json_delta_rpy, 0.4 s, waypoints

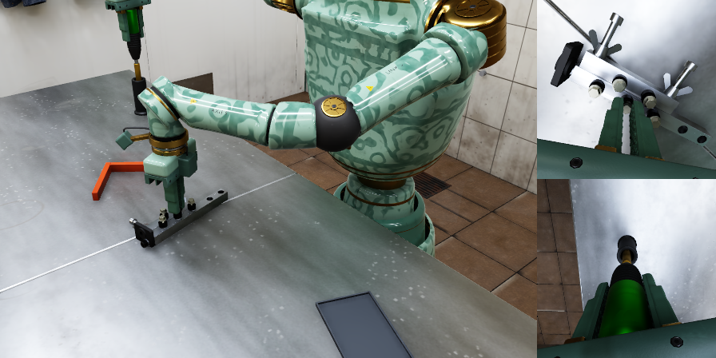R 384 -572 223, 0 0 -100, 97 25 0, 36. L 578 -19 51, 0 0 -100, -86 -51 0, 9. Base. Camera 951 760 613, -52 -68 -51, -79 61 0

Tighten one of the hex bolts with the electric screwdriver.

{"right": {"position": {"x": 12.5, "y": 28.7, "z": 50.6}, "rotation": {"roll": 0.0, "pitch": 0.0, "yaw": -0.1}, "grip": 0.24}, "left": {"position": {"x": -0.3, "y": 0.4, "z": 0.4}, "rotation": {"roll": 0.0, "pitch": 0.2, "yaw": -17.1}, "grip": 0.21}, "base": {"forward": 0.1, "left": 0.2, "turn_left": 0.0}}
